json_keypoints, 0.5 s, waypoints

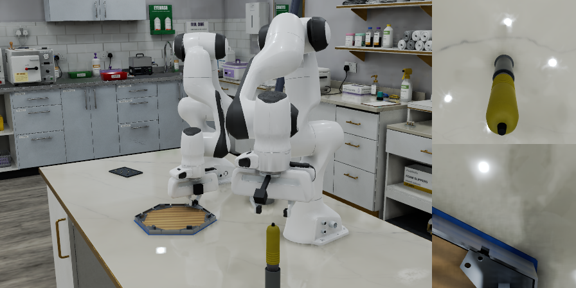R 281 -44 34, 0 -1 -100, -100 0 0, 7. L 399 672 257, -1 1 -100, 64 -77 -1, 60. Camera 1062 1658 707, -45 -86 -23, -89 46 -2
{"right": {"points": [281.0, -43.2, 153.7, 294.2, -43.8, 33.7, 267.6, -44.0, 33.7]}, "left": {"points": [400.4, 671.1, 377.2, 424.8, 641.2, 256.8, 374.0, 702.4, 257.6]}}

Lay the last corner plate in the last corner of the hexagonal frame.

{"right": {"points": [280.1, -43.9, 148.8, 290.1, -44.4, 28.8, 270.1, -44.7, 28.8]}, "left": {"points": [400.2, 671.8, 377.2, 424.6, 641.1, 257.0, 374.2, 702.6, 257.4]}}
